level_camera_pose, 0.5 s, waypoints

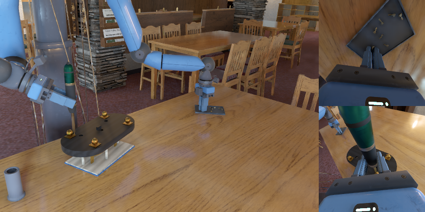R -269 346 857, 87 47 16, 18 1 -98, 30. L 238 558 1339, 0 100 -1, 53 -1 -85, 10. Base. Camera 573, 1 38 92, 100 -3 0
R433586464587547516518501402030 L559640585500600499553499415010 B500500500

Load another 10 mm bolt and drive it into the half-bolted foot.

R433588464587546516518501402000 L559640585500600499553499415000
